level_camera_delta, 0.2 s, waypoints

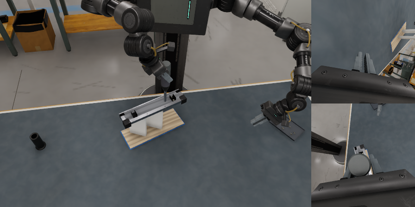R 47 718 706, 47 86 20, 41 -1 -91, 37. L 478 1023 693, -64 77 -3, -74 -60 31, 9. Base. Camera 1099, 0 78 62, 100 -1 0

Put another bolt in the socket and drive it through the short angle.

R499511500500500500490 L546510499514475480501 B500500500
